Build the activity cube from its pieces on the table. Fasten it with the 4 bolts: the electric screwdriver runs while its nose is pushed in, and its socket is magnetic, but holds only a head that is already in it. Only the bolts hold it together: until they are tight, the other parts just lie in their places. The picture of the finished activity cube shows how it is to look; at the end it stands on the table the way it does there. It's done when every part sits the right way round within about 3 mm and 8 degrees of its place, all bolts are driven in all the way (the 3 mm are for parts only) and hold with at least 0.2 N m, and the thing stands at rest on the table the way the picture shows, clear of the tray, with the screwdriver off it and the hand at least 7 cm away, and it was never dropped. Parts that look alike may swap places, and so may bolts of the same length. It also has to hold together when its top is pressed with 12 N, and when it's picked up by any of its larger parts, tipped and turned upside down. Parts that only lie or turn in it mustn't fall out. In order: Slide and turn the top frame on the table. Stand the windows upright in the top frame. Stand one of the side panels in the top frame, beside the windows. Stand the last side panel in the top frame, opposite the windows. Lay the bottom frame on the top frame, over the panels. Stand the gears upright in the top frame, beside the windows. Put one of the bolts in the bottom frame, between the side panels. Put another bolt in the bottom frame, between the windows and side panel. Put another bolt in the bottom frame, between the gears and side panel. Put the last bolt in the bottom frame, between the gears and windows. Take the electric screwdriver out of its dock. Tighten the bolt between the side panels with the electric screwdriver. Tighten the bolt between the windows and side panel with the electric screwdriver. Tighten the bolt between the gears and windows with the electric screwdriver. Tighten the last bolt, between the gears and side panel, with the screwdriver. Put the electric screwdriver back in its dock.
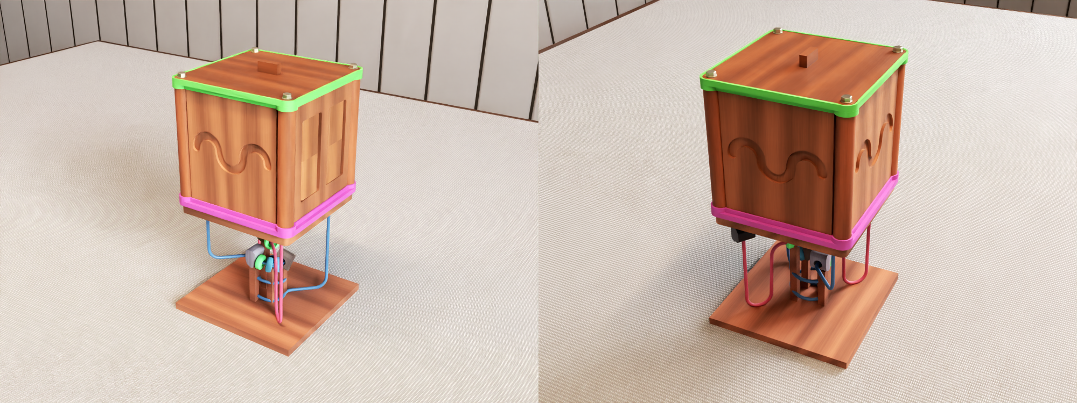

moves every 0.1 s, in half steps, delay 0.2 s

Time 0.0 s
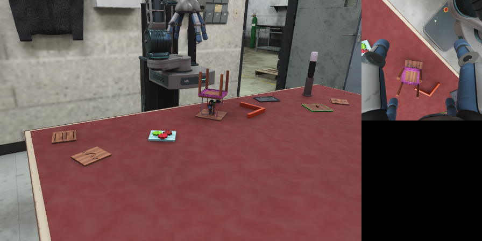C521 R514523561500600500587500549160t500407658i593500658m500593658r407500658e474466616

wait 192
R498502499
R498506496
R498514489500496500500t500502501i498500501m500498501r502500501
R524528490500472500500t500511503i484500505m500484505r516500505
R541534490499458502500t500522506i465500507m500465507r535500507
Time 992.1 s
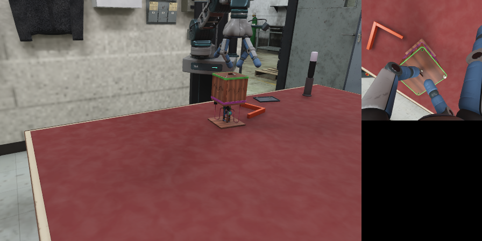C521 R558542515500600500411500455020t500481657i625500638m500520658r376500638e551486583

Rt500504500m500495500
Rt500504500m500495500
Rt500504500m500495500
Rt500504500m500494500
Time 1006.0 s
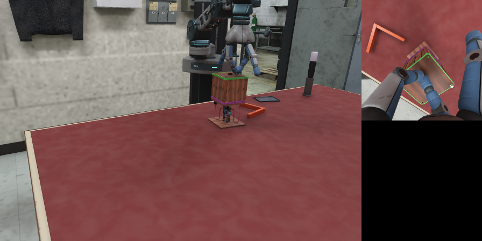C521 R561548517500600500411500455000t500492657i612500648m500506658r388500648e554492582

hold
hold
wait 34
R500502500
hold
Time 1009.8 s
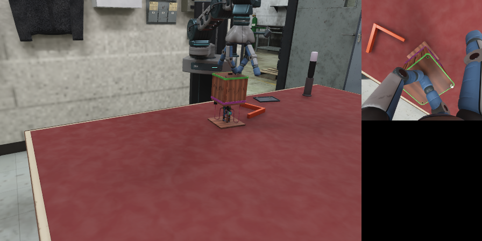C521 R561548517500600500411500455000t500492657i612500648m500506658r388500648e554492582

R499504502
hold
hold
hold
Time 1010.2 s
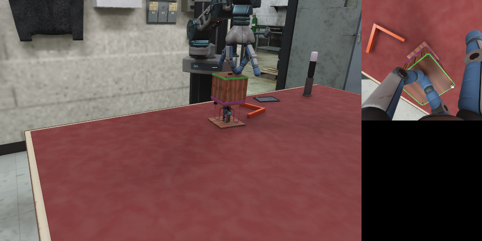C521 R561548517500600500411500455000t500492658i612500648m500506658r388500648e553492582

hold
hold
hold
hold
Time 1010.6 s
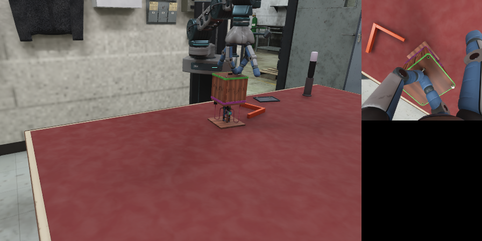C521 R561549517500600500411500455000t500492657i612500648m500505657r388500648e553493582

hold
Rt500502499i502500499m500498498r498500499
Rt500499499i508500495m500502499r493500495
Rt500496500i511500491m500506500r490500493
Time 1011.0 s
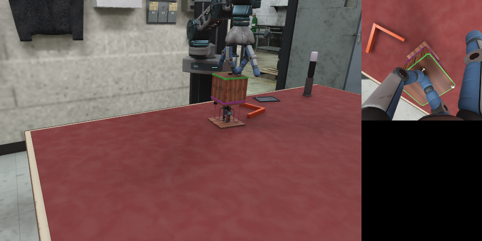C521 R561549517500600500411500455000t500493657i612500648m500505657r388500648e553493582

Ri510500492r490500492
Rm500504501
hold
hold
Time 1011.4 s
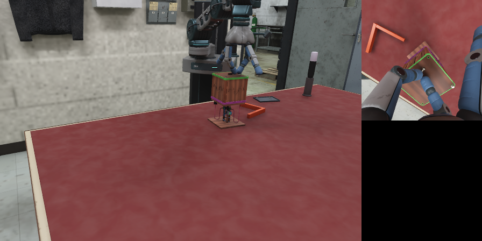C521 R561549517500600500411500455002t500489657i623500640m500510657r378500640e553493582

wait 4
Rt500498500m500503500
hold
Rm500502500
hold
hold
hold
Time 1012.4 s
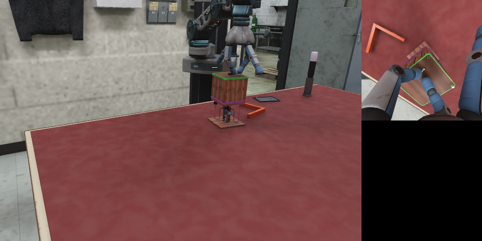C521 R561549517500600500411500455007t500487657i624500638m500513657r376500638e553493582

hold
hold
hold
Rt500497500m500503500
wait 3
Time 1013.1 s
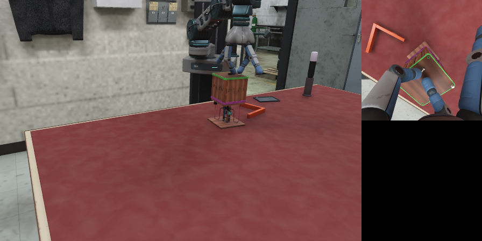C521 R561549517500600500411500455008t500487657i624500638m500513657r376500638e553492582

hold
hold
hold
hold
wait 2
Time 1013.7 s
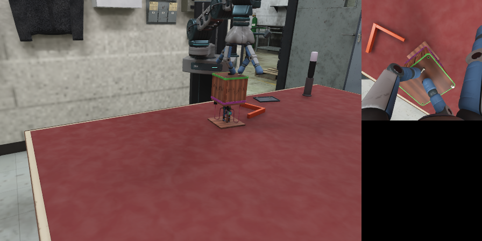C521 R561549517500600500411500455013t500484657i624500638m500516657r376500638e553493582

R500498500
R500494500
R500490500
R500488500
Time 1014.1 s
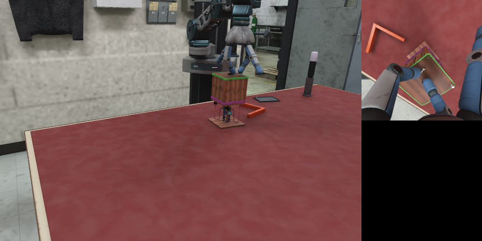C521 R561549517500600500411500455013t500484657i624500638m500516657r376500638e553492582

R494484501
R492478501
R488472504
R484468506
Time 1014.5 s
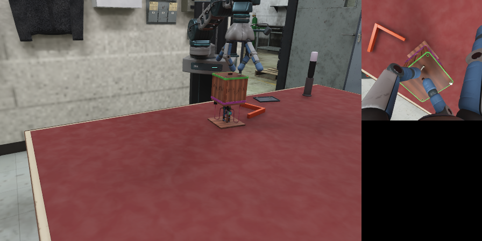C521 R561546517500600500411500455013t500484657i624500638m500516657r376500638e553490583

R485472507
R488478504
R494488501
hold
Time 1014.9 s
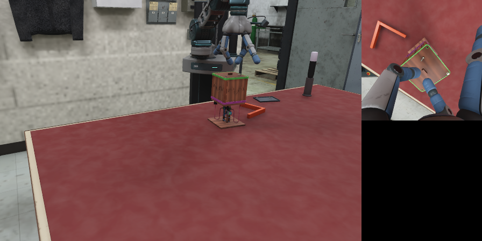C521 R558540518500600500411500455013t500484657i624500638m500516657r376500638e552484585

hold
R497500500
hold
hold
hold
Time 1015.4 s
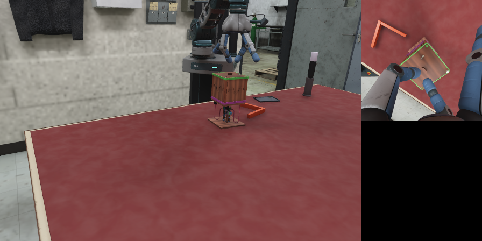C521 R557539518500600500411500455013t500484657i624500638m500516657r376500638e552482585

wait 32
R500500500500496500500
R500500500500490500500
R503500500500484500500
R503500500500474500500e507500497
R504500498500464500500
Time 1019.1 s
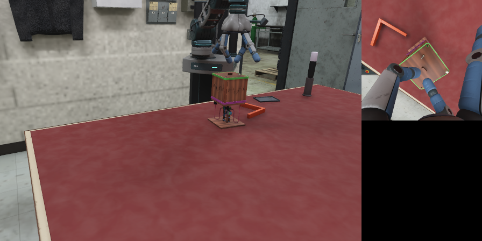C521 R557539518500600500413500451013t500484657i624500638m500516657r376500638e551482585

R507500497500456500500e506500499
R503500500500450500500
R506500499500442500500e506500499
R507500497500434500500
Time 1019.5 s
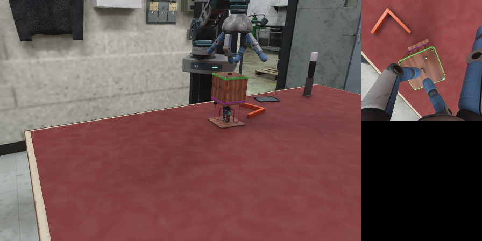C521 R558539518500600500430500428013t500484657i624500638m500516657r376500638e552482585

R508500496500428500500e507500497
R505500496500424500500e508498499
R507500497500418500500e507500500
R508500499500414500500e506498499
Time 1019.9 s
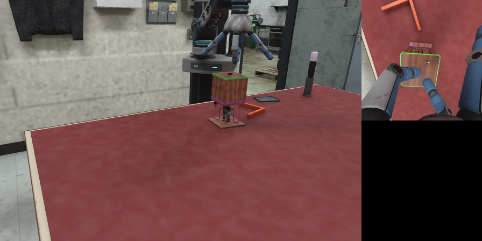C521 R559539517500600500467500405013t500484657i624500638m500516657r376500638e553482585

R507500497500412500500e506498499
R508500496500410500500e506498499
R510500497500408500500e504500501
R510498497500408500500e507498500
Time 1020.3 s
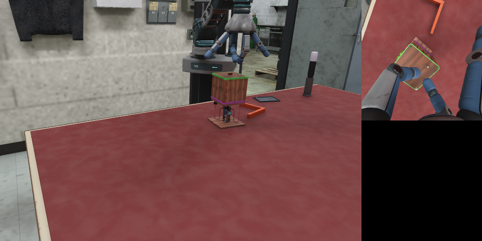C521 R561539516500600500538500407013t500484657i624500638m500516657r376500638e554482584

R508500499500410500500e506498499
R508500499500412500500e506500499
R508500499500414500500e504500501
R508500499500418500500e504500501
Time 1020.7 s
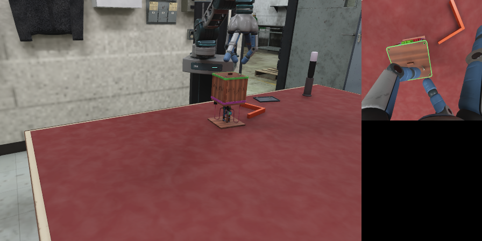C521 R563539516500600500588500452013t500484657i624500638m500516657r376500638e555482584

R507500497500422500500e504500501
R507500497500428500500e504500501
R506500499500434500500e504500501
R506498499497440500500
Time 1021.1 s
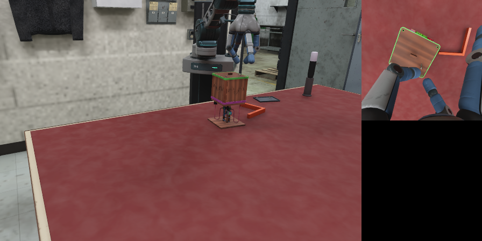C521 R564539515500600500599500511013t500484657i624500638m500516657r376500638e556482584

R506498499498448499500e503500500
R503500500500456500500
R506500499500464500500e506500499
R501500498500472500500
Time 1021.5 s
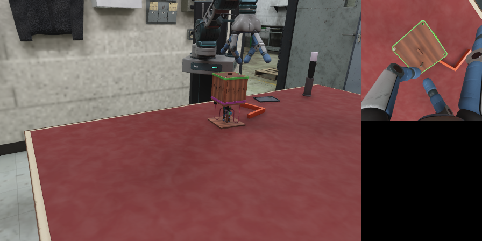C521 R565538515500600500586500551013t500484657i624500638m500516657r376500638e556482584

R500500500500482500500
R502500501500490500500
hold
hold
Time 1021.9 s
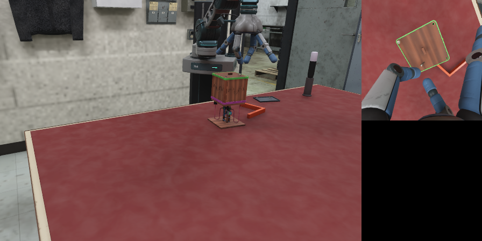C521 R566539515500600500575500566013t500484657i624500638m500516657r376500638e557482584

R498500499
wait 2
Rt500492503m500508503
Rt500469508m500531508
Rt500449506m500557505
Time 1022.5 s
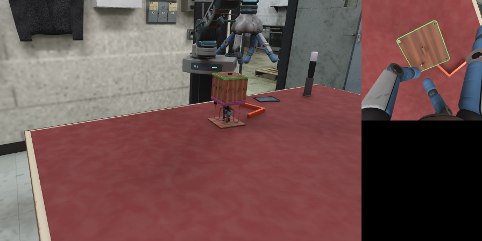C521 R566539515500600500574500567014t500483657i624500638m500516658r376500638e557482584

Rt500443499m500565497
Rt500453492m500549492
Rm500527493
Rt500489496
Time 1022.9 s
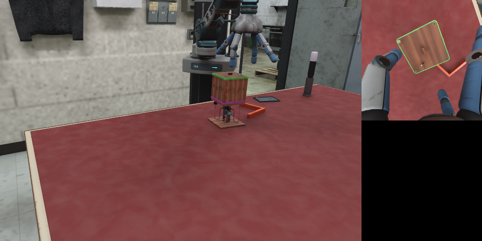C521 R566539515500600500574500567132t500425663i624500638m500576663r376500638e557483584

hold
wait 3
R500502500t500507500m500493500
R500504500t500512500m500488500
R500506500t500511500m500489500
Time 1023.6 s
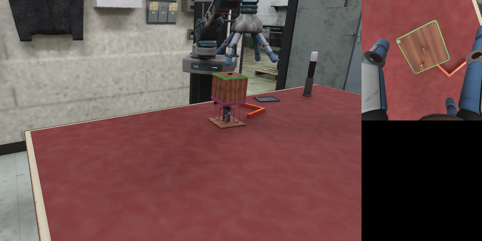C521 R566539515500600500574500567160t500407657i624500638m500593658r376500638e557483584

R500508500t500511499m500490499
R500508500t500511500m500490500
R500508500t500512500m500489500
R500508500t500512500m500489500
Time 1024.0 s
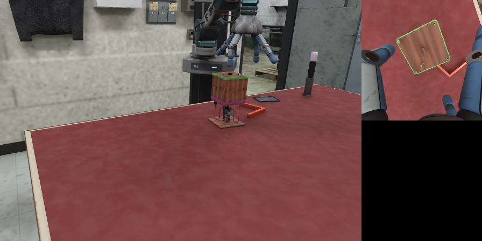C521 R566540515500600500574500567140t500421658i624500638m500580658r376500638e556484584

R499508502t500512500m500489500
R499508502t500512500m500489500
R500508500t500512500m500489500
R500508500t500512500m500489500
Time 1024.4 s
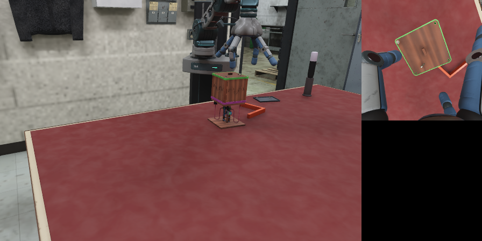C521 R566542515500600500574500567111t500437657i624500638m500567658r376500638e556485583

R500508500t500512495m500489500
R498508499t500512485m500488500
R500508500t500512477m500488491
R502508501t500512477m500487481
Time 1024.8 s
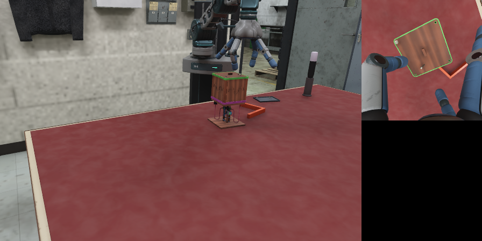C521 R566543515500600500574500567083t500453656i624500638m500554658r376500638e555487583

R500508500t500511485m500486471
R498508499t500510493m500489478
R500508500t500509498m500490487
R500508500t500513499m500490495
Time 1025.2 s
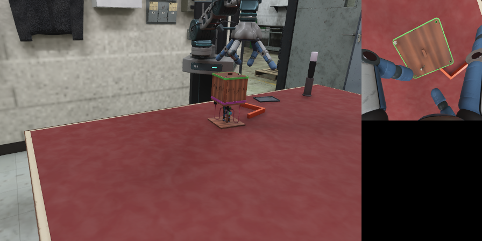C521 R566545515500600500574500567049t500469630i624500638m500537641r376500638e555489582

R499508502t500512500m500488498
R497510500t500505500m500487499
R500510500m500493500
R500508500t500504497i499500501m500496496r501500501
